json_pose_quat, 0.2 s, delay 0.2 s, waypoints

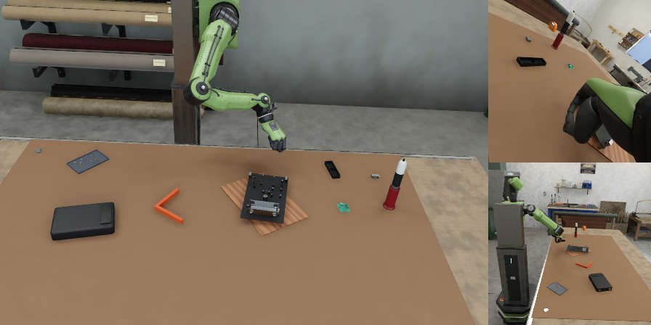R 317 -441 832, 4 -9 -100, 60 -80 10, 0, tips 18 39 106, 19 51 108, 6 45 63, -10 43 56. Base. Camera 139 -2016 1953, 2 80 -60, 100 1 4
{"arm": {"position": [0.317, -0.441, 0.832], "rotation": [0.050, 0.947, 0.316, 0.003], "gripper": 0.000, "thumb": [0.018, 0.039, 0.106], "index": [0.019, 0.051, 0.108], "middle": [0.006, 0.045, 0.063], "ring": [-0.010, 0.043, 0.056]}, "base": [0.000, 0.000, 0.000]}

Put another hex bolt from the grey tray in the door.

{"arm": {"position": [0.312, -0.447, 0.879], "rotation": [0.082, 0.950, 0.300, 0.018], "thumb": [0.018, 0.045, 0.104], "index": [0.020, 0.044, 0.103], "middle": [0.006, 0.045, 0.064]}}
